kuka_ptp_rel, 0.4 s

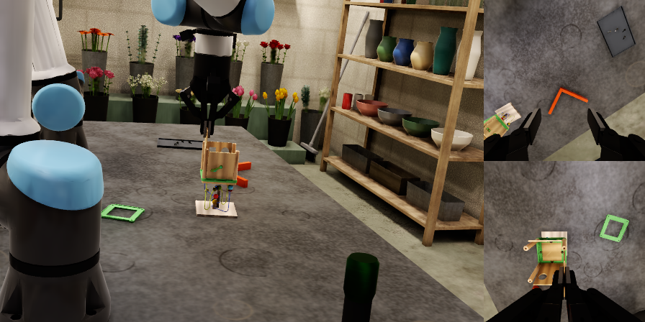R joints 38 2 112 115 90 -42, 355 -19 189, 1 1 -100, -98 18 0, 1. L joints 1 -15 117 102 90 -39, 430 280 251, 0 1 -100, 64 77 1, 68. Camera 67 -1169 439, 30 92 -26, 95 -28 10

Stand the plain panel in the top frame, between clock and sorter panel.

R: PTP_REL {A1 -0.12, A2 0.64, A3 1.01, A4 1.65, A5 0.00, A6 -0.12}
R: GRIP(0.0)
